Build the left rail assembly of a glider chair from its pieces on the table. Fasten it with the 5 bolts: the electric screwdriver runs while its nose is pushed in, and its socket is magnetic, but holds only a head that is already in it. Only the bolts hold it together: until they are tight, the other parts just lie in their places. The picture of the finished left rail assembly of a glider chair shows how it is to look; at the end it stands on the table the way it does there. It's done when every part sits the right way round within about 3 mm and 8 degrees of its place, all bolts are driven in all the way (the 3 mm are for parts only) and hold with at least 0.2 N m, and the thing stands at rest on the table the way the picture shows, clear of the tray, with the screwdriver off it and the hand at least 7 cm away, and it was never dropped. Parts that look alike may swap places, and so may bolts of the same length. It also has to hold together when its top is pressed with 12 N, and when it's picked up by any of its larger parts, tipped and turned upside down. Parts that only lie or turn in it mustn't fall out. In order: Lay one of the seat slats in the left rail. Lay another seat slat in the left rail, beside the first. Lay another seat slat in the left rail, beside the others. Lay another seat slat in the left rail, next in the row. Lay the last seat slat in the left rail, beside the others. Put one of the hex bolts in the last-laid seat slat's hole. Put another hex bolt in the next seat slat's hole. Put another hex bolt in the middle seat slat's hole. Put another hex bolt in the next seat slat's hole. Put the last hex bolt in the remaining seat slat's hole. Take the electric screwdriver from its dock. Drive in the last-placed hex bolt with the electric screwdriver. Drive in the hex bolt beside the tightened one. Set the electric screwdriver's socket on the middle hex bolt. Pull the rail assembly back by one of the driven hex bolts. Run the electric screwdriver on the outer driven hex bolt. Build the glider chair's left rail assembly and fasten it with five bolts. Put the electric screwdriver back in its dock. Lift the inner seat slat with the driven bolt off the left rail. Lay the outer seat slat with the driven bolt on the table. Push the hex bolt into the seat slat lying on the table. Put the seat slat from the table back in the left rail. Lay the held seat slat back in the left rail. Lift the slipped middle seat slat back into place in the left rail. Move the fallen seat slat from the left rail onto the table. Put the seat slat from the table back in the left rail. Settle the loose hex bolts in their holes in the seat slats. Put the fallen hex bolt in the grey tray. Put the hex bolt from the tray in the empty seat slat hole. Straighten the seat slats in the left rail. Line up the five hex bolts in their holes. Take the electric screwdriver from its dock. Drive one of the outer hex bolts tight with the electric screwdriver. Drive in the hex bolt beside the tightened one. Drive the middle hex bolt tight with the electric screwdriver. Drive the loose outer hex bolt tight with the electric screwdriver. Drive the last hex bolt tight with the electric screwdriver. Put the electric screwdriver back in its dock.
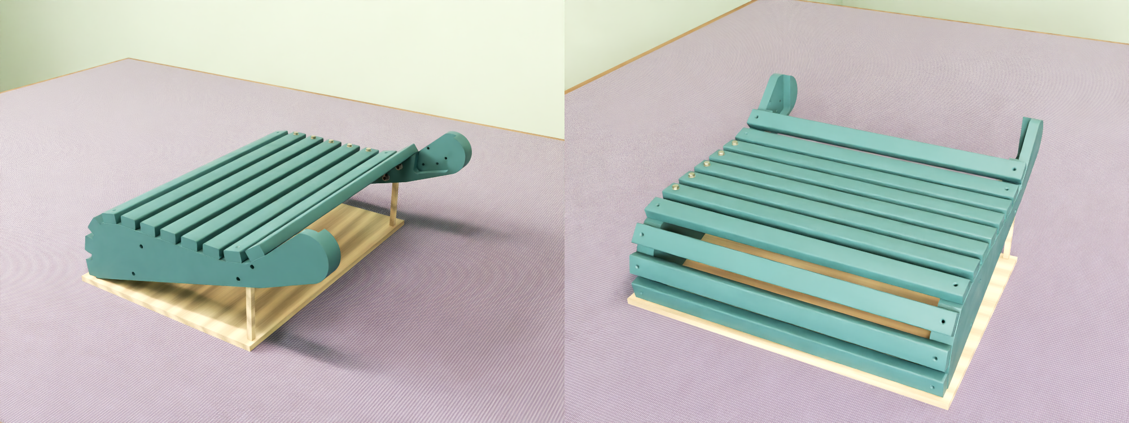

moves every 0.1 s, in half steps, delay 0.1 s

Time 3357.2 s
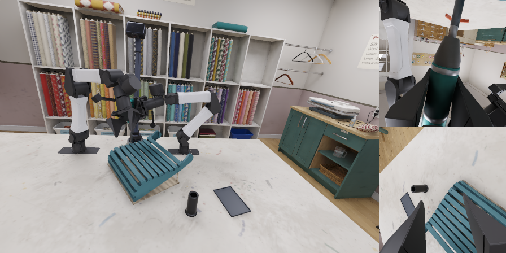C522 R442568394537577448411546505062 L423577457417523449551493414037

hold
hold
hold
hold
hold
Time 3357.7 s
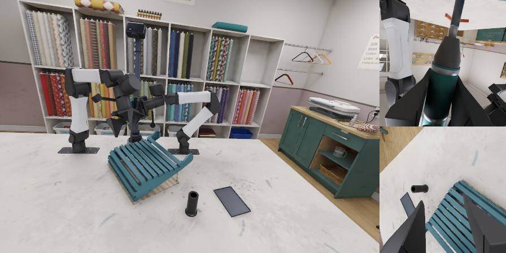C522 R442568394537577448411546505062 L423577457417523449551493414037

hold
hold
hold
hold
hold
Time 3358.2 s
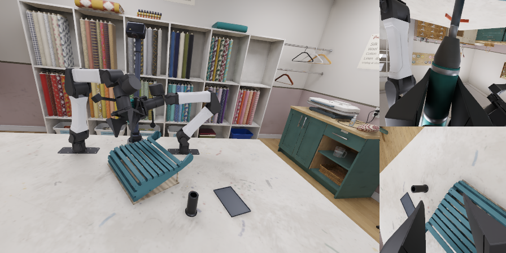C522 R442568394537577448411546505062 L423577457417523449551493414037

hold
hold
hold
hold
hold
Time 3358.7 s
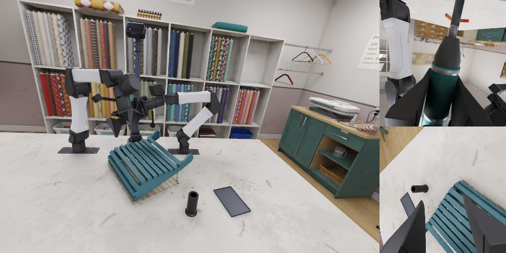C522 R442568394537577448411546505062 L423577457417523449551493414037

hold
hold
hold
hold
hold
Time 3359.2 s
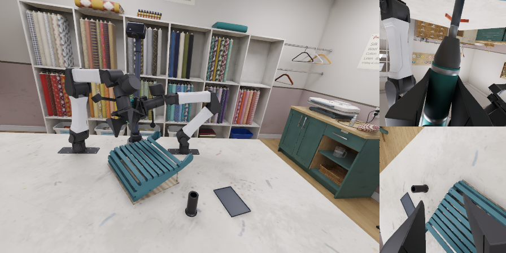C522 R442568394537577448411546505062 L423577457417523449551493414037

hold
hold
hold
hold
R510492488497502497460
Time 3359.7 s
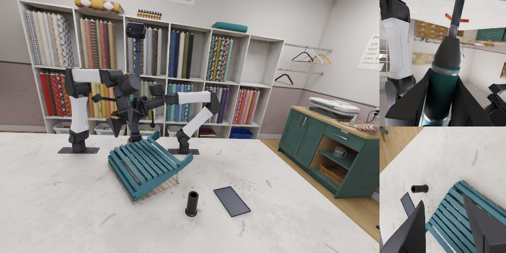C522 R442568394537577448411546505062 L423577457417523449551493414037

R516498494502506492460
R523504499508510486460
R528514504515518477471
R531524507521526473500
R535530508526534468500
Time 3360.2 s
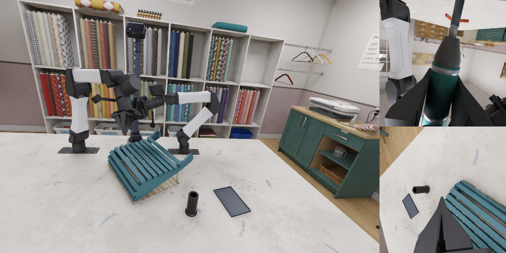C522 R443569394538577448413548508000 L423577457417523449551493414037

R537534509530538463500
R539538509532542462500
R539538509533544460500
R536538511535546460500
R538536513535546460500
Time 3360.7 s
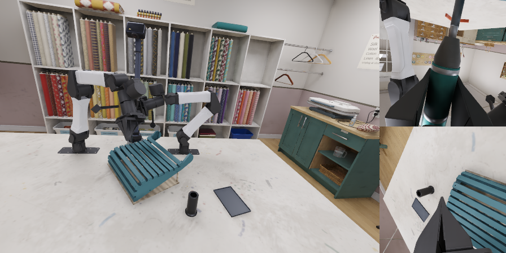C522 R446575395539579452424557532000 L423577457417523449551492414037

R537538515535548460500
R539540518535548460500
R538542520535548460500
R540542520535548460500
R542542521536548463500
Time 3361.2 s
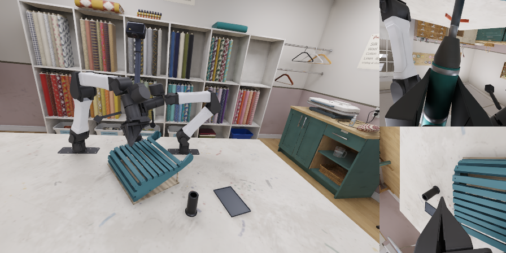C522 R448581397540580455445560558000 L423577457417523449551492414037

R544542521536548463500
R545542524538548463500
R547542524538550463500
R548542527537550465500
R550540527537550465500
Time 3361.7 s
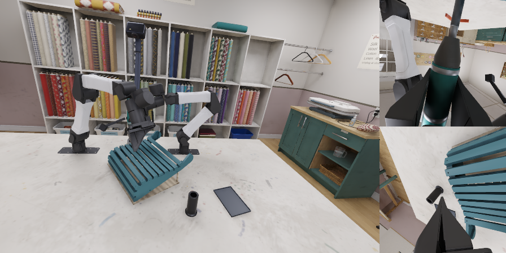C522 R452588400542581459470555578000 L423577457417523449551492414037

R550540529537550465500
R550540529537550467500
R550540529537550467500
R552538530537550467500
R556538529537550467500
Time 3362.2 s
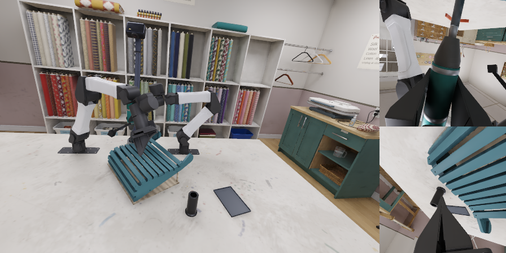C522 R456595404543582463498542591000 L423577457417523449551492414037

R556538531539550468500
R559538532539550468500
R559536532538550470500
R559534534538550470500
R561532535538550471500
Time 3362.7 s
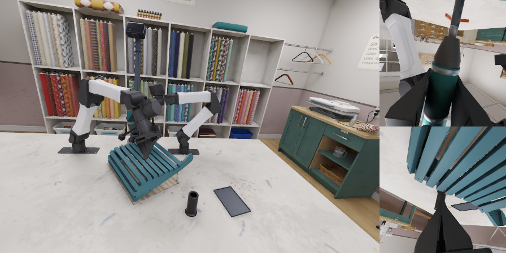C522 R461601408545583467526523594000 L423577457417523449551492414037

R561532533538550471500
R557530532535548473500
R553524526532540476500
R544520521525532480500
R537512517
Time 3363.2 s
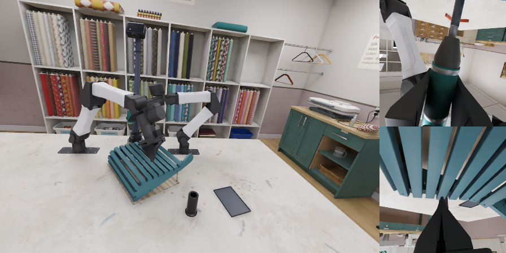C522 R467606412546583470550504587000 L423577457417523449551492414037

hold
hold
hold
hold
hold
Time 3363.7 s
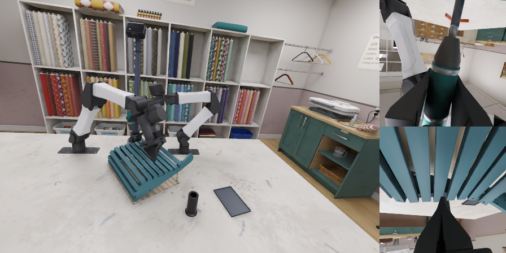C522 R469606413547583471556498583000 L423577457417523449551492414037

hold
hold
hold
hold
hold
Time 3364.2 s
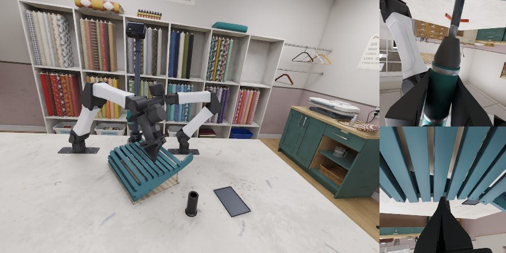C522 R469606413547583471556497583000 L423577457417523449551492414037

hold
hold
hold
hold
hold
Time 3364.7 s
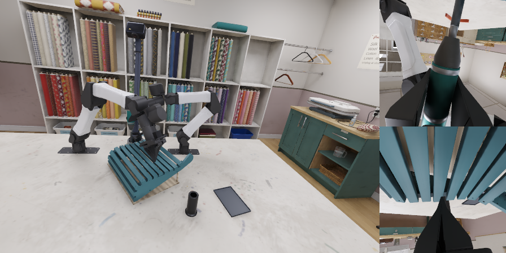C522 R469606413547583471556497583000 L423577457417523449551492414037

hold
hold
hold
hold
hold
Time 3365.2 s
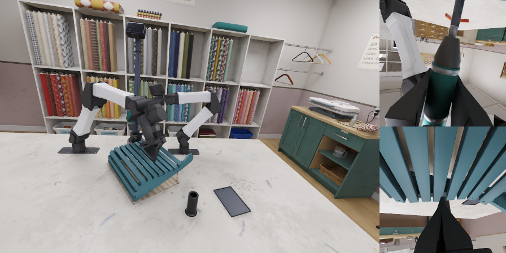C522 R469606413547583471556497583000 L423577457417523449551492414037

hold
hold
hold
hold
hold
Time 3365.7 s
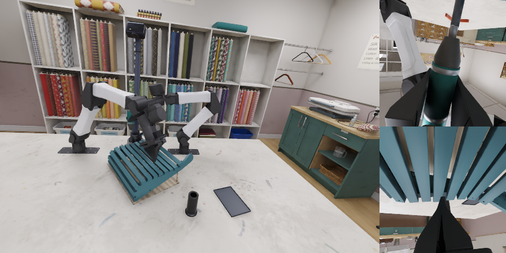C522 R469606413547583471556497583000 L423577457417523449551492414037

hold
hold
hold
hold
hold
